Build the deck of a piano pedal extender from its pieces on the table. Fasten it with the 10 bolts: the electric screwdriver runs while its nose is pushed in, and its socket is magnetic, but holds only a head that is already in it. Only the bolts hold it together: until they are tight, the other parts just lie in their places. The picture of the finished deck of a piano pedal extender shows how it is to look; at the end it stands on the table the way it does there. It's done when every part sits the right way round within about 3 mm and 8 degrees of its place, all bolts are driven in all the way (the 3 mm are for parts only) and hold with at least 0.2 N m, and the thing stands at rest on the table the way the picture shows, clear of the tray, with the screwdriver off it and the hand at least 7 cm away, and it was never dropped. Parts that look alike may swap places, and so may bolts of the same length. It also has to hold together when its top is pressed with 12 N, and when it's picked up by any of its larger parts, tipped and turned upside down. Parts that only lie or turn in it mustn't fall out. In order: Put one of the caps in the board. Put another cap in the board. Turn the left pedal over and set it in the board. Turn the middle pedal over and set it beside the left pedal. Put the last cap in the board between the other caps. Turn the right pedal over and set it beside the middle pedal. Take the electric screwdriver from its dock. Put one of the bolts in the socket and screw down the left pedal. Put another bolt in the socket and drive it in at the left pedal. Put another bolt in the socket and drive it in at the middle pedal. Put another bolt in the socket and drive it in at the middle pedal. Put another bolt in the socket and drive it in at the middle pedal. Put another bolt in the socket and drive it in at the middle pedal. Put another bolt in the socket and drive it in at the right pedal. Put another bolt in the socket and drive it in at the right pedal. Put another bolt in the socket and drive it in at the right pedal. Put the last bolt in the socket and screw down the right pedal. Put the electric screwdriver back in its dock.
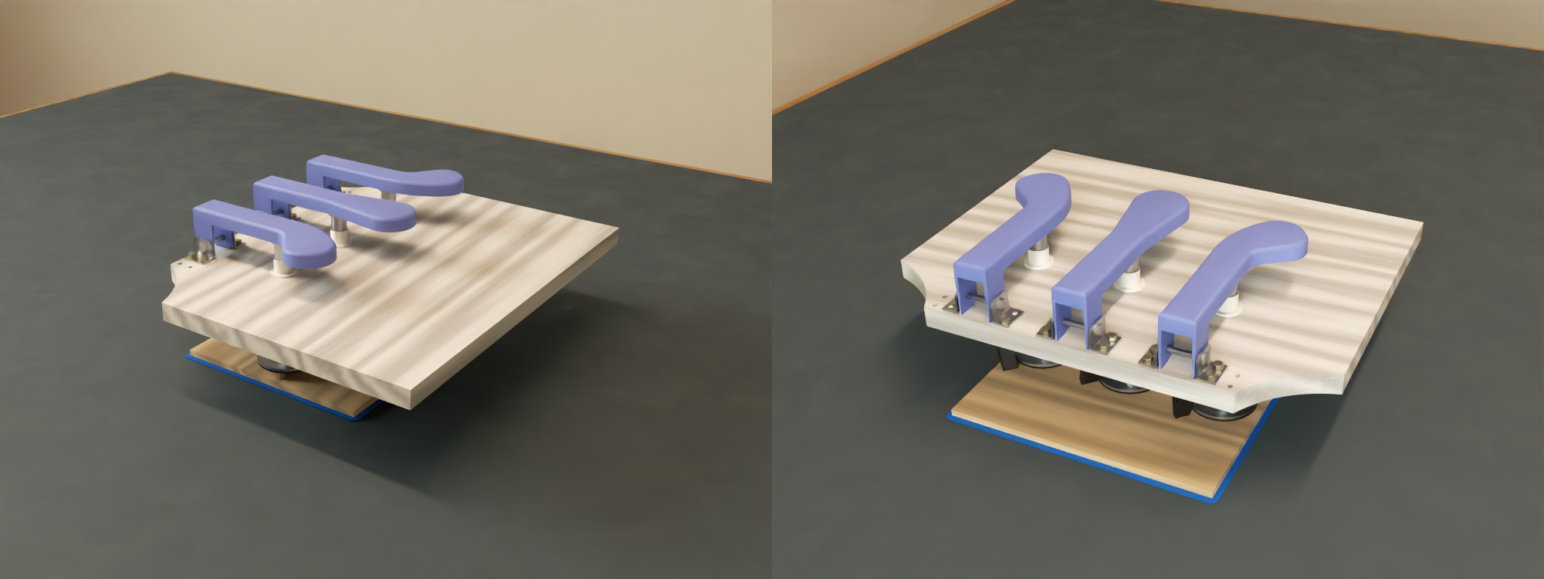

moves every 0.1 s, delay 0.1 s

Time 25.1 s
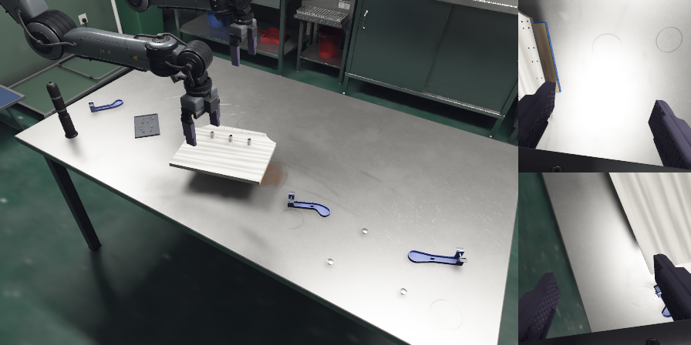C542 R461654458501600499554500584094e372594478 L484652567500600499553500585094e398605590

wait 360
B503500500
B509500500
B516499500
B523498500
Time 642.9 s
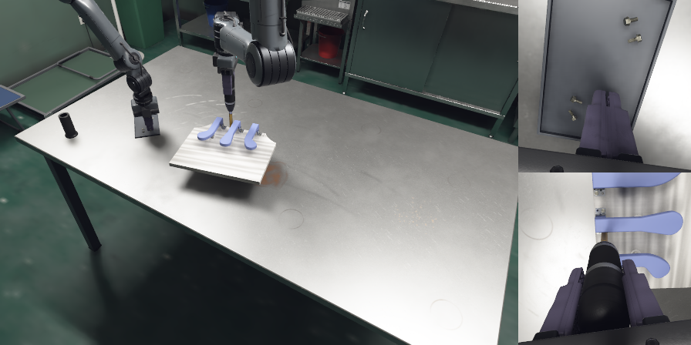C542 R473661531498600501485500401036e505595445 L389722559498600505596501528001e356585553

hold
hold
hold
hold
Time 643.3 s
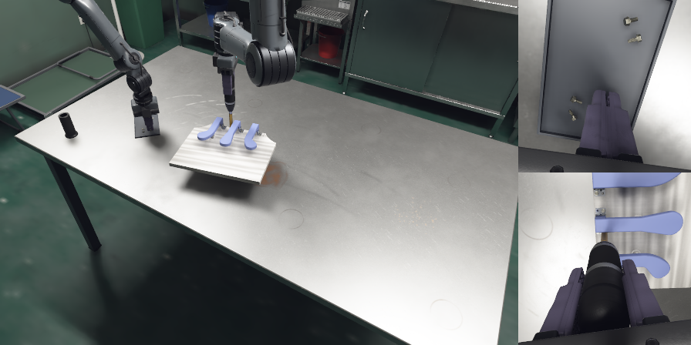C542 R473661531498600501485500401036e505595445 L389722559498600505596501528001e356585553

hold
hold
hold
hold
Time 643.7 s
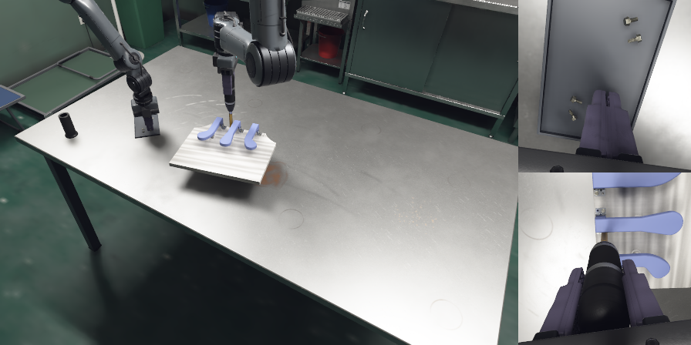C542 R473661531498600501485500401036e505595445 L389722559498600505596501528001e356585553

hold
hold
hold
hold
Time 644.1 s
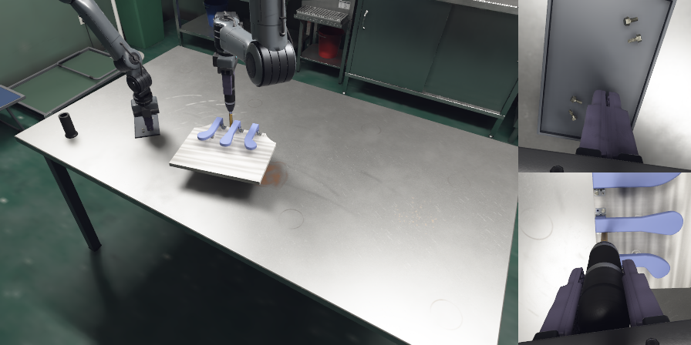C542 R473661531498600501485500401036e505595445 L389722559498600505596501528001e356585553

hold
hold
hold
hold
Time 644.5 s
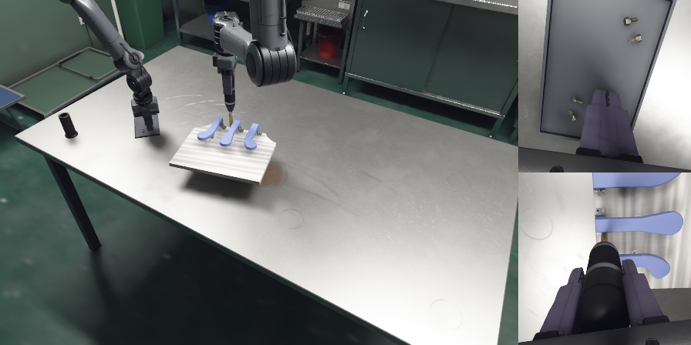C542 R473661531498600501485500401036e505595446 L389722559498600505596501528001e356585553

hold
hold
hold
hold
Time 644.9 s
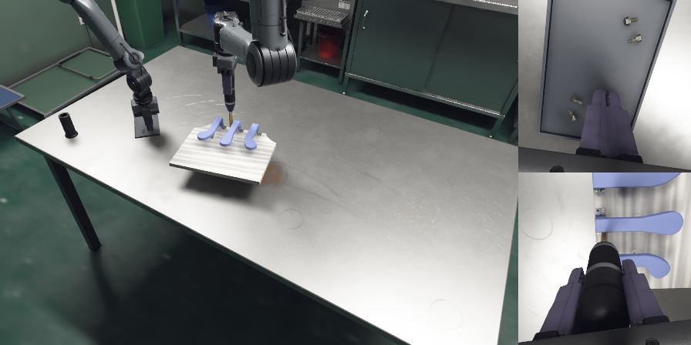C542 R473661531498600501485500401036e505595445 L389722559498600505596501528001e356585553

hold
hold
hold
hold
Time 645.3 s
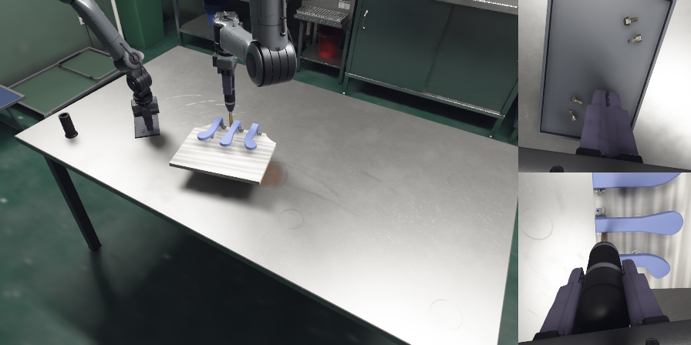C542 R473661531498600501485500401036e505595445 L389722559498600505596501528001e356585553

hold
hold
hold
hold
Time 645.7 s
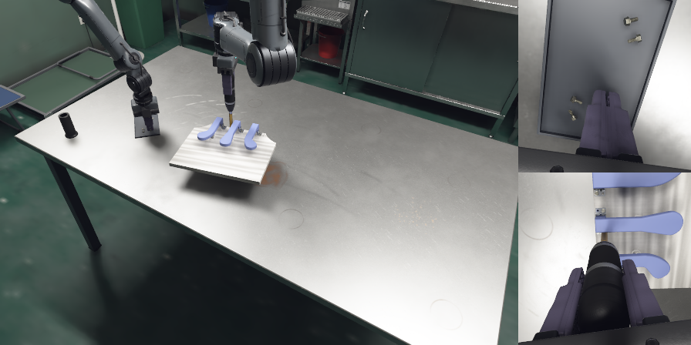C542 R473661531498600501485500401036e505595445 L389722559498600505596501528001e356585553

hold
hold
hold
hold
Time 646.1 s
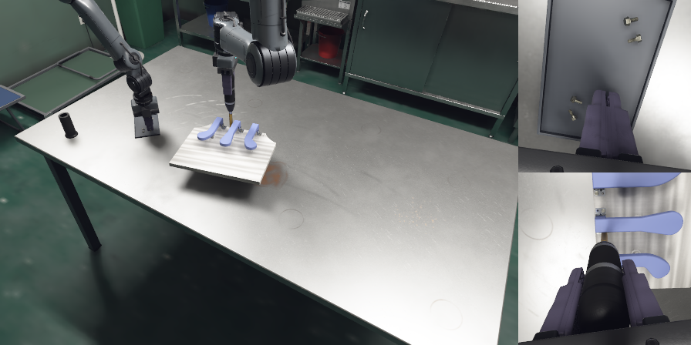C542 R473661531498600501485500401036e505595445 L389722559498600505596501528001e356585553

hold
hold
L500497500501500500500
R500500500 L501483500
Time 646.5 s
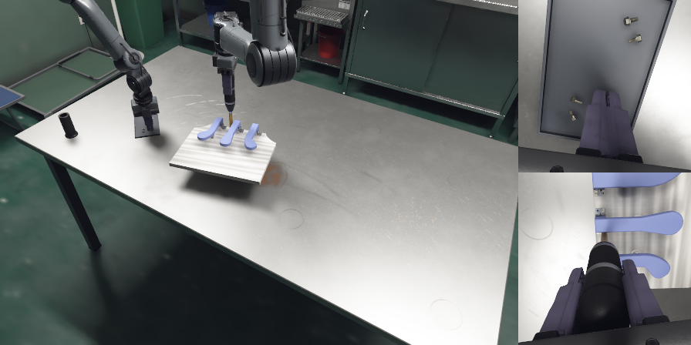C542 R473661531498600501485500401036e505595445 L389722559498600505596501528001e355585553

L506470500501496496500
L522467502502486488500
R500500500 L538471500502477479500
L548476500500472473500
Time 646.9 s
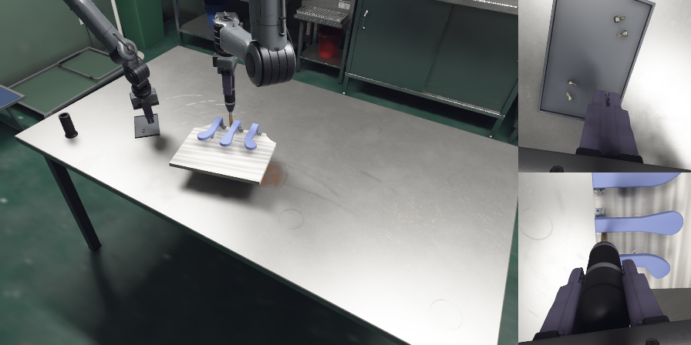C542 R473661531498600500485500401036e504595445 L396710559509599508590488541001e344579553

R500500500500501500500 L551478500498470470500
R500500500 L553477500495470468500
R500501500 L554476499492471467500e498507482
R500503500 L552476500489473467500
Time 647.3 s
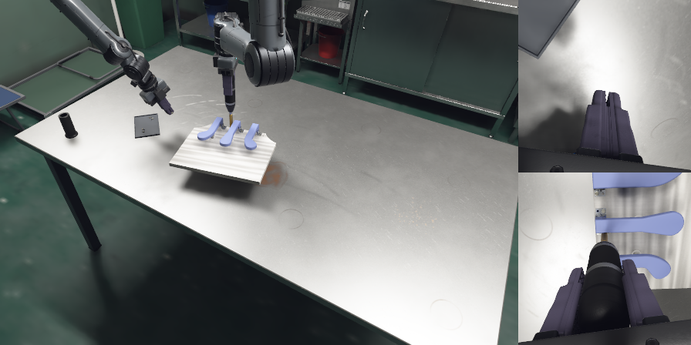C542 R473661531497600500484500401036e504595445 L415702558541590514558462572001e340580547

R501504500 L552476500486475467500
R500505499 L551476499483477466500
R500505499 L551475499481480466500
L549475499479483466500
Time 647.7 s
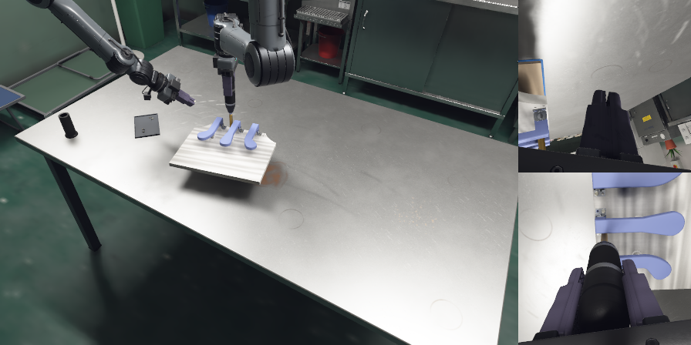C542 R473662531498600500484500401036e504595445 L438692557574564520506464593001e343585539

L547478500480487469500
R500504500 L541487501485492478500
L536496504491496488500
R500504499 L530503507497498495500
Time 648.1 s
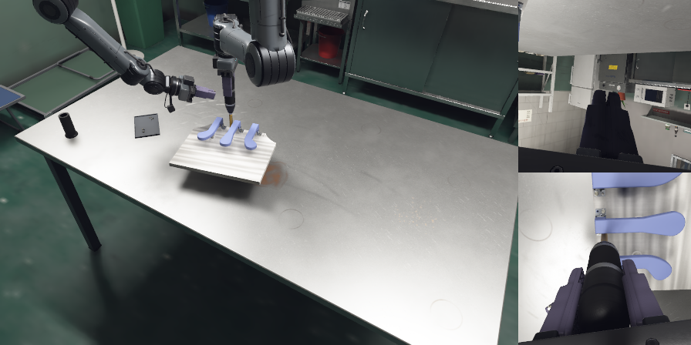C542 R473662531497600500484499401036e504595446 L461684556592532523476498597001e360594530

L523506507
L511504502
L502501501
R499504499
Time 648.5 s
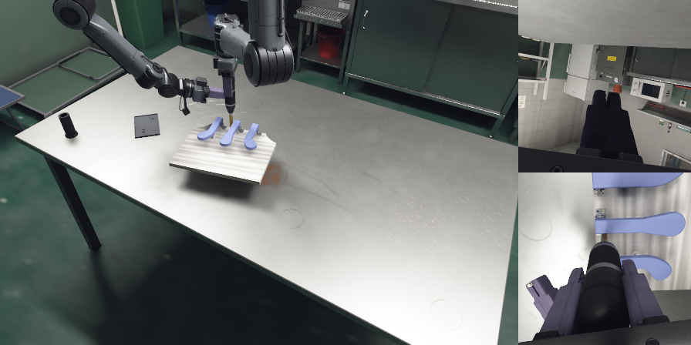C542 R473662531497600500484500401036e503595445 L469685558592530524475500597001e367596530

hold
R500504499
hold
hold
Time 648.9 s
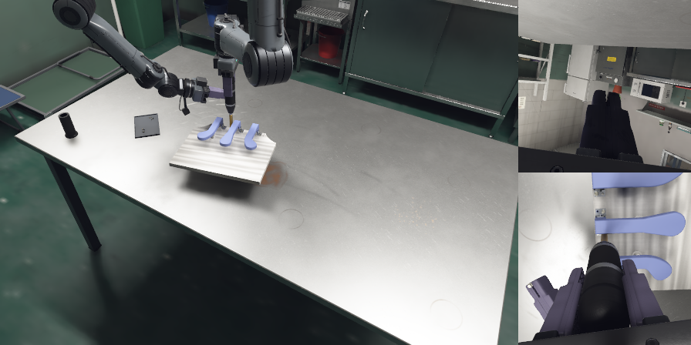C542 R473663531498600500484500401036e504595446 L469685559592531524475499597001e366596530

hold
hold
hold
hold
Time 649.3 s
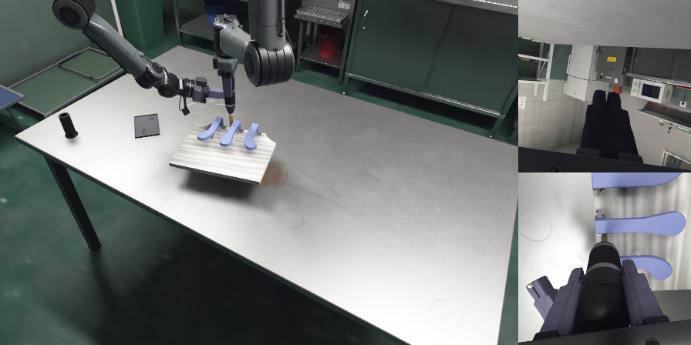C542 R473663531497600500484500401036e503595446 L469685559592531524475499597001e366596530

hold
hold
hold
hold
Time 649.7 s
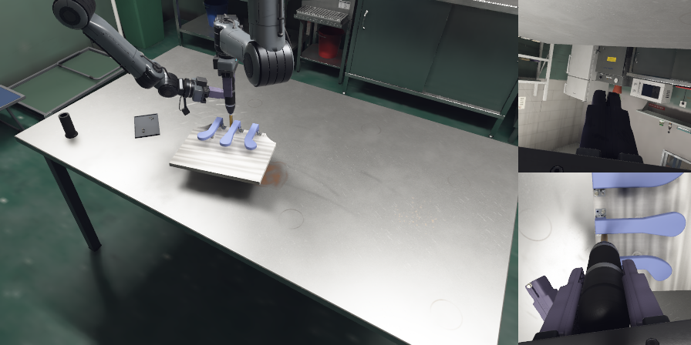C542 R473663531497600500484500401036e503595445 L469685559592531524475499597001e366596530

hold
R500501499
R501499500
R500499499
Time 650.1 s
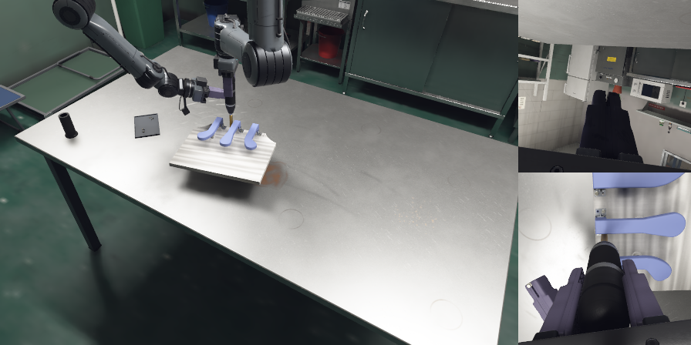C542 R473663531498600500484500401036e503595445 L469685559592531524475499597001e366596530

R500499499
hold
hold
hold
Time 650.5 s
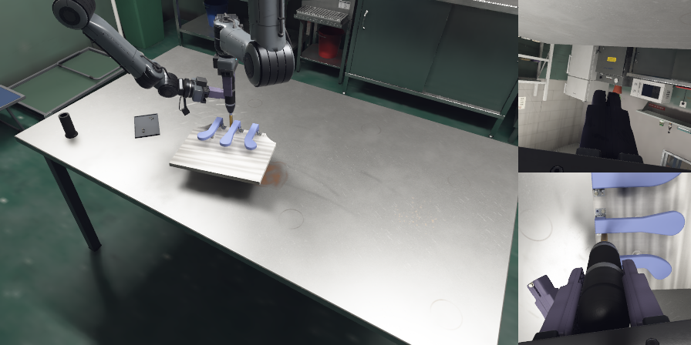C542 R473662531498600501484501401036e505595445 L469685559592531524475499597001e366596530

hold
R500500500
hold
hold
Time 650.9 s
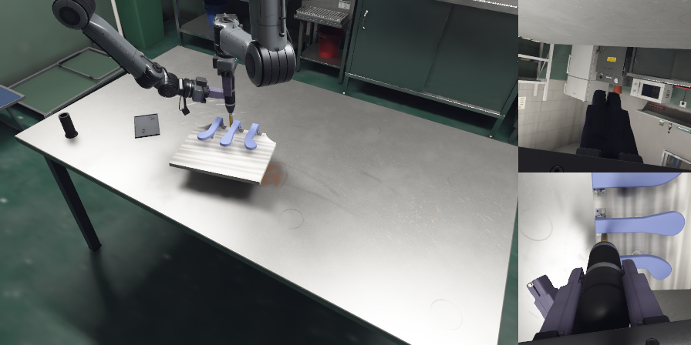C542 R473662531497600500484500401036e504595445 L469685559592531524475499597001e366596530

hold
hold
hold
hold
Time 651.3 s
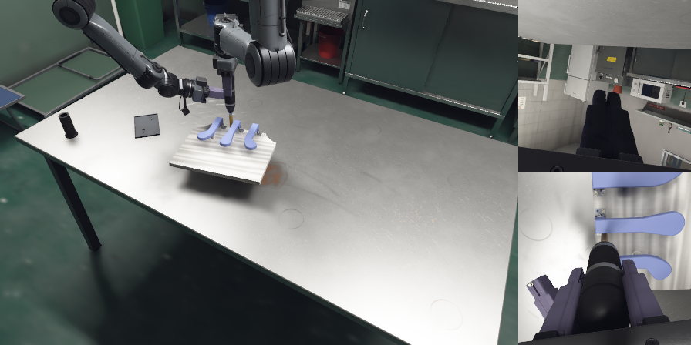C542 R473662531498600501484500401036e504595445 L469685559592531524475499597001e366596530

hold
hold
hold
hold
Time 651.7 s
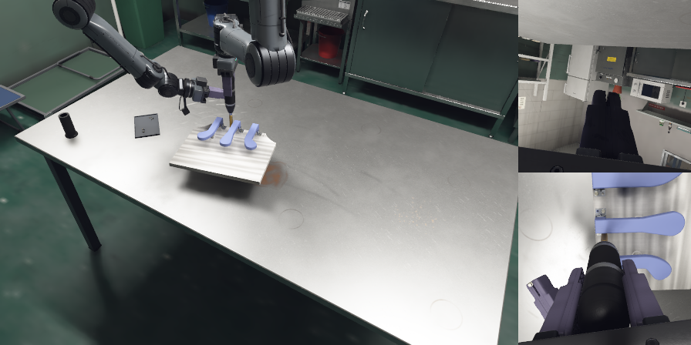C542 R473662531497600501484500401036e504595445 L469685559592531524475499597001e366596530

hold
hold
hold
hold
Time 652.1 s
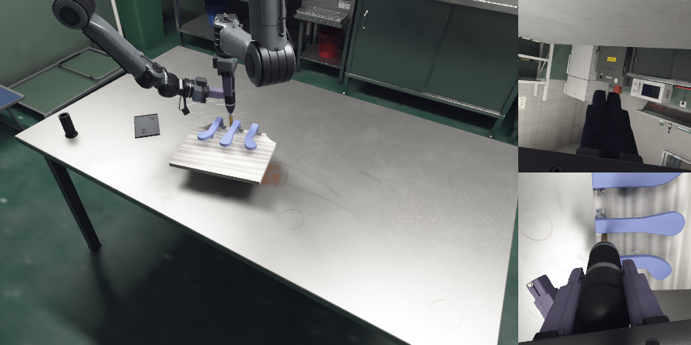C542 R473662531497600501484500401036e504595445 L469685559592531524475499597001e366596530

hold
hold
hold
hold
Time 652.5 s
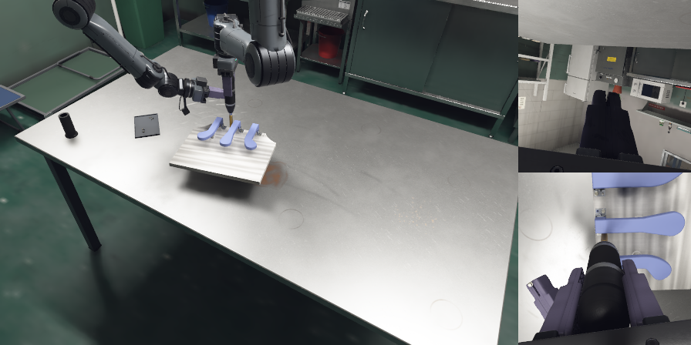C542 R473662531498600501484500401036e504595445 L469685559592531524475499597001e366596530

hold
hold
hold
hold
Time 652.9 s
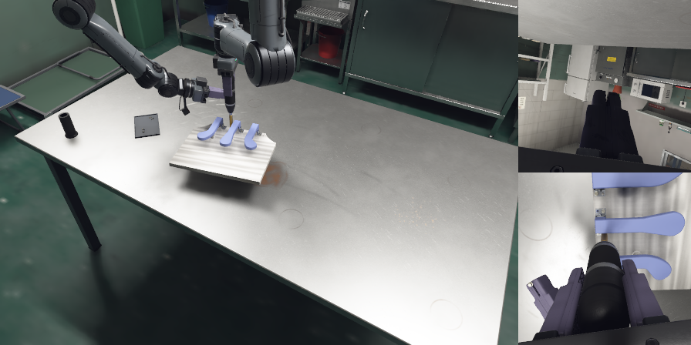C542 R473662531497600501484500401036e503595445 L469685559592531524475499597001e366596530

hold
hold
hold
hold
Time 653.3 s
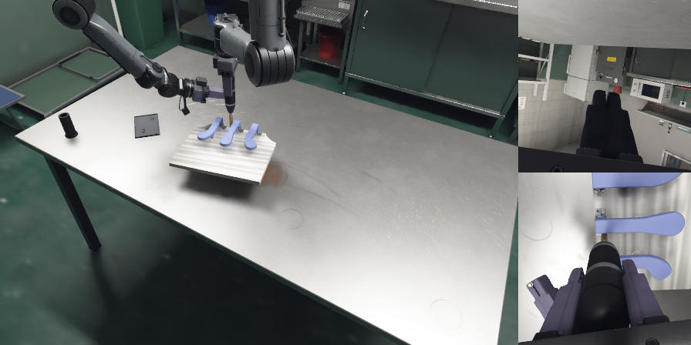C542 R473662531498600501484500401036e504595445 L469685558592531524475499597001e366596530

hold
hold
hold
hold
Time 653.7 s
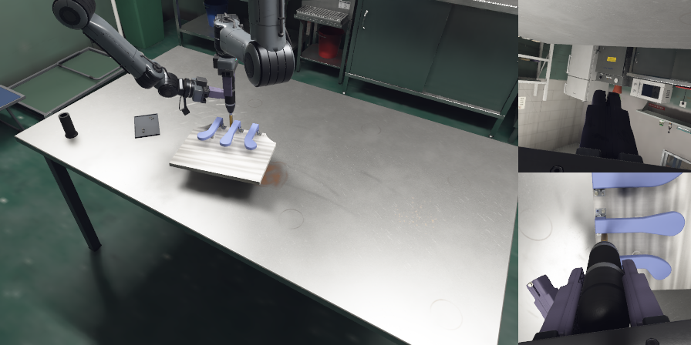C542 R473662531498600501484500401036e504595445 L469685559592531524475499597001e366596530

hold
R500499499
R500498500
R499496500
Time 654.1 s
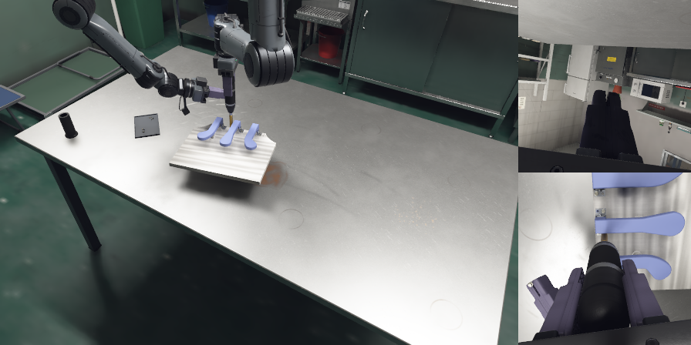C542 R473662531498600501484501401036e504595445 L469685559592531524475499597001e366596530

R500494500
R500495500
hold
hold
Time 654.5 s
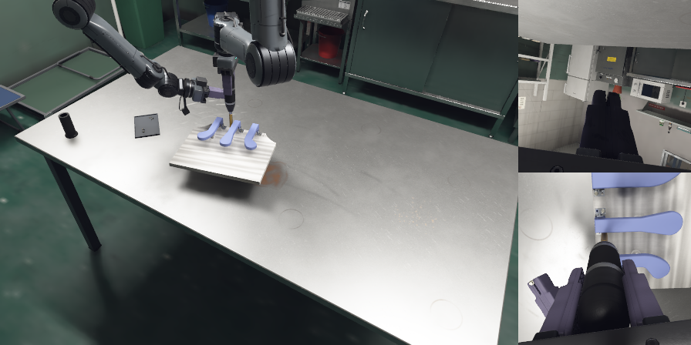C542 R473661531498600500484500401036e504595445 L469685559592531524475499597001e366596530

hold
hold
hold
hold
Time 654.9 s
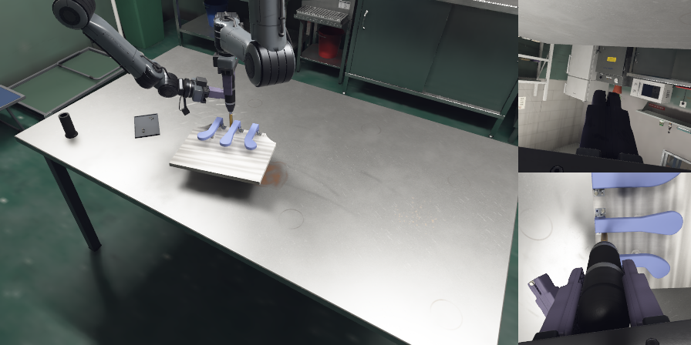C542 R473661531498600500484500401036e504595445 L469685558592531524475499597001e366596530

hold
hold
hold
hold
hold
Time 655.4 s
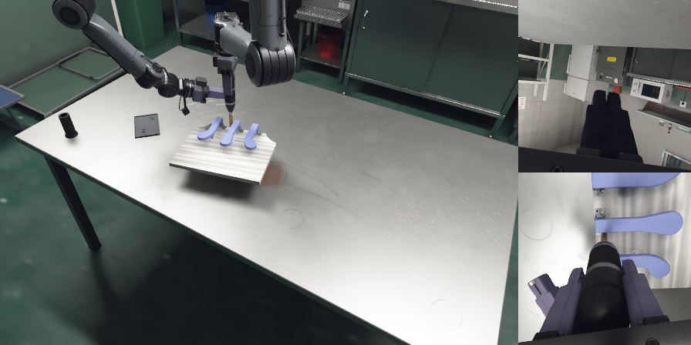C542 R473661531498600500484500401036e504595445 L469685559592531524475499597001e366596530

hold
hold
hold
hold
hold
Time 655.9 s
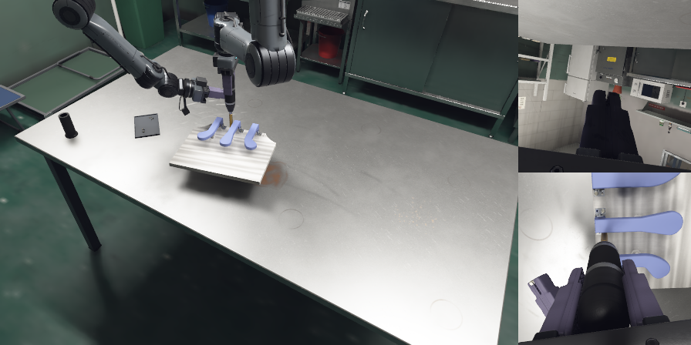C542 R473661531498600500484500401036e504595445 L469685559592531524475499597001e366596530

hold
hold
hold
hold
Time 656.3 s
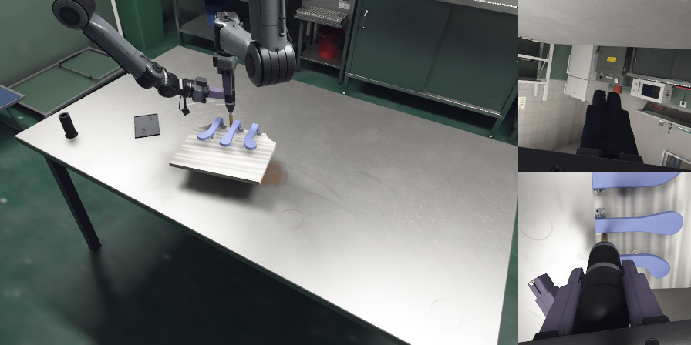C542 R473661531498600500484500401036e504595445 L469685558592531524475499597001e366596530

hold
hold
hold
hold
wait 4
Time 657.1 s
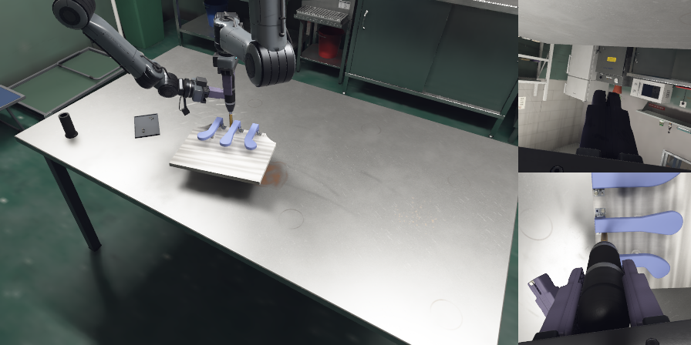C542 R473661531498600500484500401036e504595445 L469685558592531524475499597001e366596530

hold
hold
hold
hold
hold
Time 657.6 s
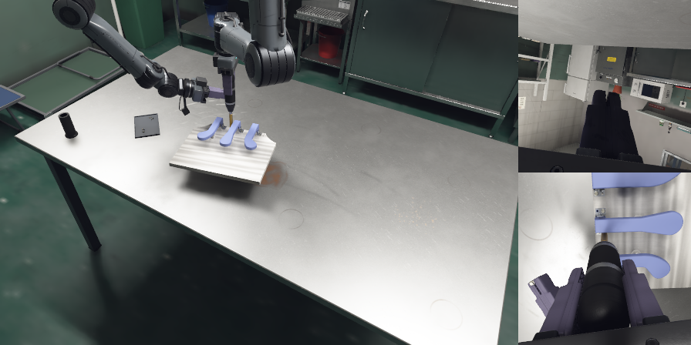C542 R473661531498600500484500401036e504595445 L469685558592531524475499597001e366596530

hold
hold
hold
hold
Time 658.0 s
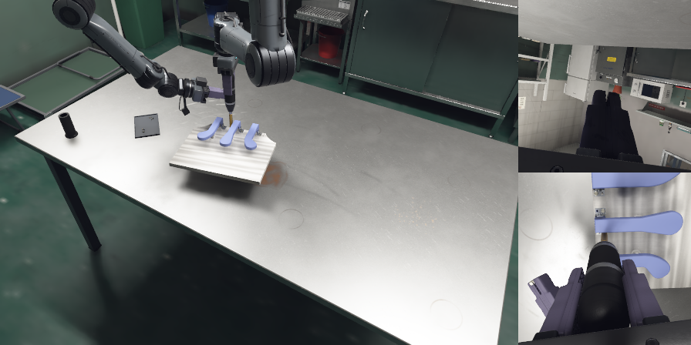C542 R473661531498600500484500401036e504595445 L469685559592531524475499597001e366596530

hold
hold
R500497500
R500485500
R501472501
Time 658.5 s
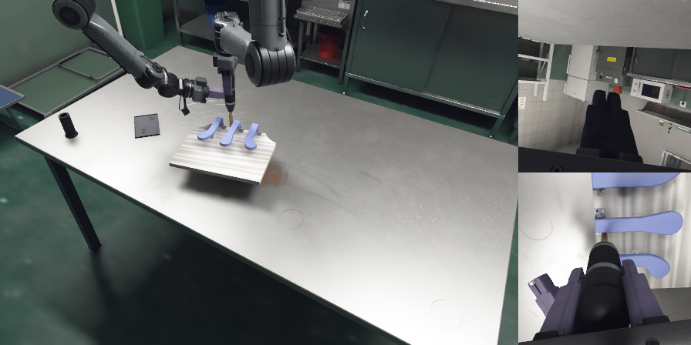C542 R473661531498600500484500401036e505595445 L469685559592531524475499597001e366596530

R502464506500499500500
R501461512e511503516
R502465524500497500500
R504471535500496500500
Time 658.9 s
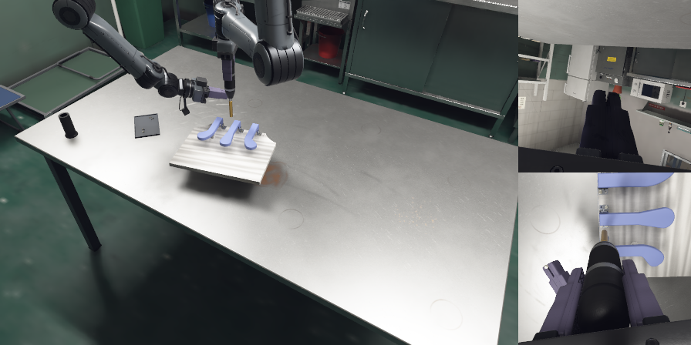C542 R473644534498600501486500401036e510596452 L469685558592531524475499597001e366596530

R503476540500496500500
R500480538500496500500
R493489530500497500500
R487499521
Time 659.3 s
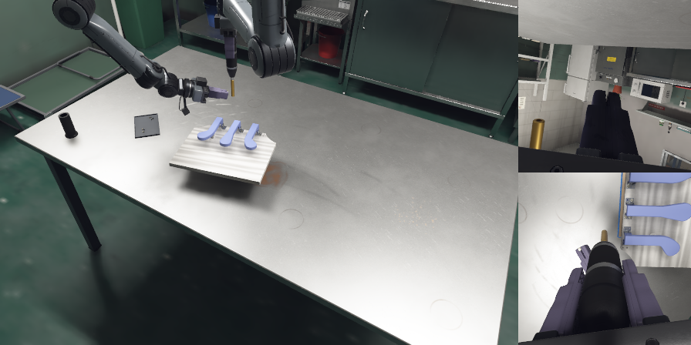C542 R474636549498600500491500400036e505598464 L469685559592531524475499597001e366596530

R490502511
R497500504
hold
hold
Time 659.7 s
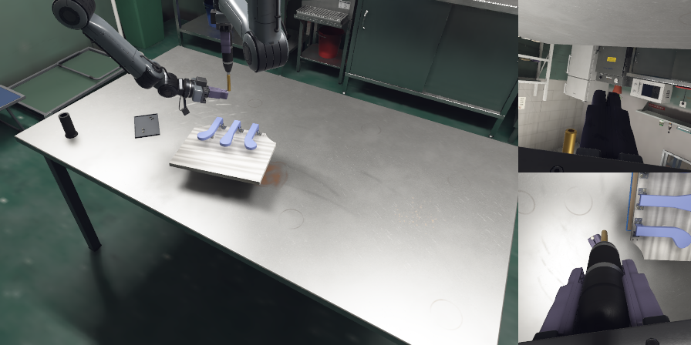C542 R471636555498600500492500400036e502598470 L469685558592531524475499597001e366596530

hold
hold
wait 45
R499500503500494500500
R498501508500485500500
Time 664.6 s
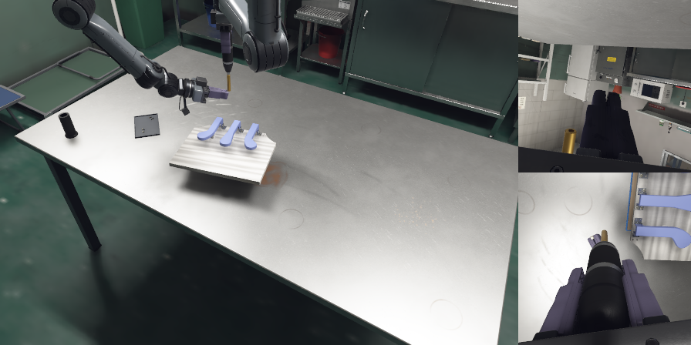C542 R471636555498600500493500400036e502598470 L469685558592531524475499597001e366596530

R497501512500478500500
R496500514500474500500
R496502511501478500500
R498503507501485500500
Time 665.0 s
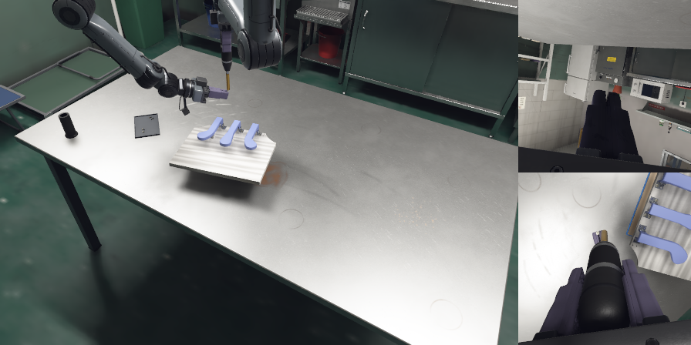C542 R469637559498600499523499403036e498598473 L469685559592531524475499597001e366596530

R500502503500492500500
R500500502 L500499500
R500499501
L500500500
